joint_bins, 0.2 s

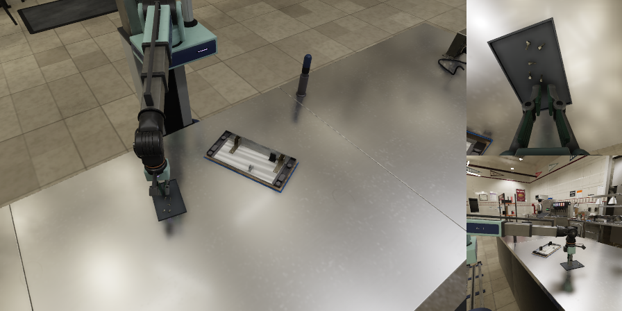R joints 27 86 143 143 0 -86 -1, 710 -342 786, 0 0 -100, -45 -89 0, 11. Torso joints 580. Base. Camera 1359 -471 1647, -56 36 -74, 55 84 -1

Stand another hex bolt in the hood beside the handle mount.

128 128 129 129 128 128 128 28 128 128 128 128
